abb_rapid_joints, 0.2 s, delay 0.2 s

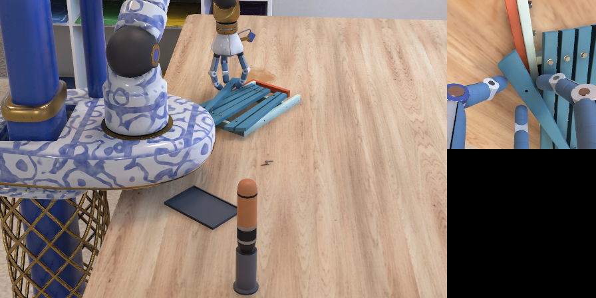R joints -77 49 -8 89 6 44 143, 232 480 48, 2 -5 -100, 25 -97 6, 42, tips 0 -29 146, 26 15 147, -26 15 147. Torso joints 522. Base. Camera 354 -1466 903, -6 87 -48, 100 7 0
MoveAbsJ [-77.1,49.2,-8.4,89.3,5.9,44.2,142.9], vmax, fine, tool0;
g_MoveTo 42.3;
Set_thumb [0.0,-28.6,146.4];
Set_index [25.5,14.5,146.7];
Set_middle [-25.6,14.6,147.0];
Set_torso [521.9];
Set_base [0.0,0.0,0.0];

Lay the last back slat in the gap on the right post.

MoveAbsJ [-77.0,49.1,-8.4,89.5,6.4,42.3,143.4], vmax, fine, tool0;
g_MoveTo 42.2;
Set_thumb [0.0,-28.7,146.3];
Set_index [25.4,14.0,146.7];
Set_middle [-25.5,14.7,147.0];
Set_base [0.1,-0.2,0.0];
